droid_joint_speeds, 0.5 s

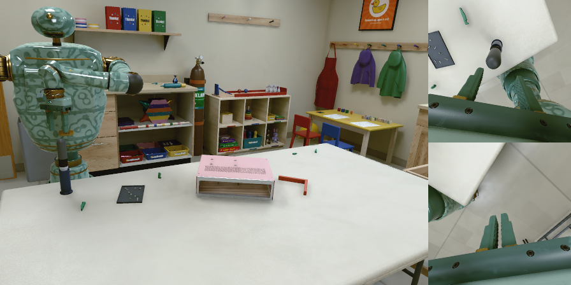R joints 110 68 -110 116 -119 98 -34, 417 -335 233, 0 0 -100, 78 -62 0, 7. L joints 90 8 -82 105 128 -123 94, 374 -30 264, 1 0 -100, -70 -71 -1, 56. Torso joints 344. Base. Camera 1696 -29 600, -85 43 -30, 44 90 4

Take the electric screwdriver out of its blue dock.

[-0.07, -0.05, 0.00, -0.06, 0.00, -0.09, 0.00, 0.92, 0.00, 0.00, 0.00, 0.00, 0.00, 0.00, 0.00, 0.49, 0.000, 0.000, 0.000, 0.000]
